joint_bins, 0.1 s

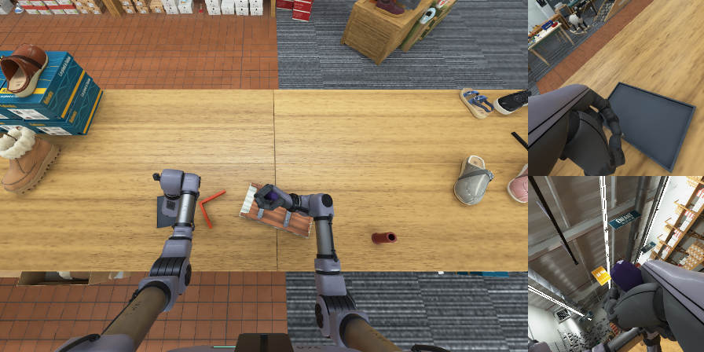R joints -2 -5 93 110 -87 -18, 343 34 1054, -52 83 18, 79 39 48, 0, tips 35 64 102, 21 39 66, 5 38 66, -11 34 62, -26 31 59. L joints 14 5 67 -11 -104 160, 403 391 790, 21 6 -98, 92 -34 18, 0, tips 16 -40 108, 21 -52 109, 5 -44 66, -12 -42 58, -28 -39 53. Torso joints 558. Base. Head 0 69. Camera 216 0 1645, 36 0 -93, 0 -100 0

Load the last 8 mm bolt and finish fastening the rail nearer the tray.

128 128 128 128 128 128 0 128 128 128 128 128 128 128 128 128 128 128 128 128 128 128 122 132 143 145 126 110 1 128 128 128 128 128 128 128 128 128 128 128 128 128 128 128 128 128 128 128 128 128
